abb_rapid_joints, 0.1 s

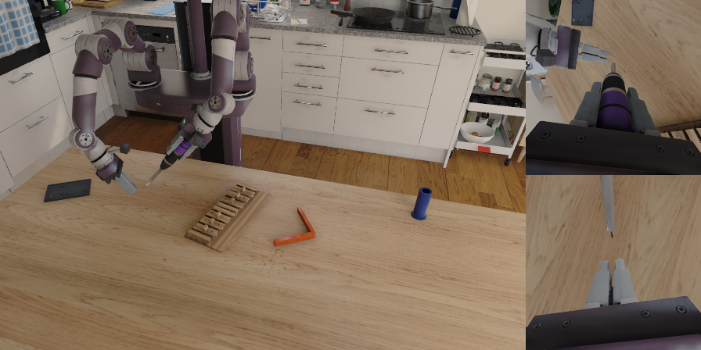R joints -2 42 37 70 40 47 35, 468 -69 66, -14 47 -87, 91 41 7, 9. L joints 7 -5 63 92 72 45 -43, 415 85 194, 24 -64 -73, -33 65 -69, 36. Torso joints 701. Base. Camera 1396 602 876, -79 -19 -58, -23 97 0
T_ROB_R: MoveAbsJ [-2.0,42.4,37.1,69.6,40.4,46.9,34.8], vmax, fine, tool0;
T_ROB_R: g_MoveTo 8.5;
T_ROB_L: MoveAbsJ [7.4,-4.9,63.3,92.2,71.6,45.0,-42.8], vmax, fine, tool0;
T_ROB_L: g_MoveTo 35.5;
Set_torso [700.7];
Set_base [0.0,0.0,0.0];

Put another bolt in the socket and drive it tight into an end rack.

T_ROB_R: MoveAbsJ [1.6,39.3,40.5,69.7,37.8,42.3,17.2], vmax, fine, tool0;
T_ROB_R: g_MoveTo 9.3;
T_ROB_L: MoveAbsJ [8.3,-4.7,61.0,94.5,69.1,43.7,-36.2], vmax, fine, tool0;
T_ROB_L: g_MoveTo 25.6;
Set_torso [706.3];
